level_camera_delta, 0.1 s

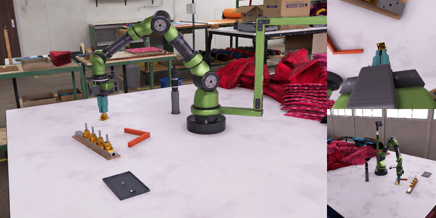R -280 438 1503, 0 100 1, -89 0 45, 6. Camera 540, -1 29 96, 100 4 0

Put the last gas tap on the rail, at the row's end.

R470497477499458501494
